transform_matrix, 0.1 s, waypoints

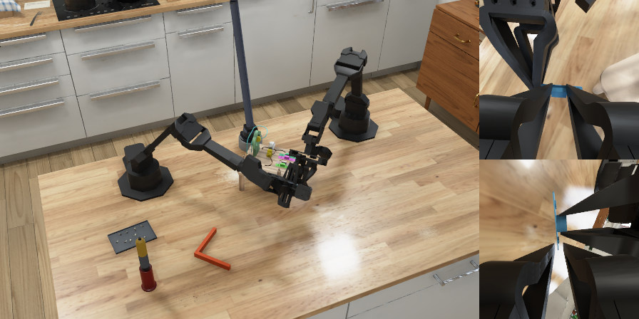R 440 24 113, -17 82 -55, -39 46 80, 10. L 403 25 113, 41 -45 -79, -89 -37 -25, 17. Camera 1589 -671 1310, -73 28 -63, 37 93 -1
right matrix: -0.907 -0.387 -0.167 0.440 -0.348 0.463 0.815 0.024 -0.238 0.797 -0.555 0.113; gripper: 0.010
left matrix: 0.182 -0.893 0.411 0.403 -0.813 -0.372 -0.448 0.025 0.552 -0.253 -0.794 0.113; gripper: 0.017

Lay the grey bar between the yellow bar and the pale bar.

right matrix: -0.905 -0.391 -0.168 0.438 -0.350 0.461 0.815 0.019 -0.241 0.797 -0.554 0.117
left matrix: 0.183 -0.893 0.410 0.402 -0.812 -0.372 -0.450 0.029 0.555 -0.251 -0.793 0.109; gripper: 0.012
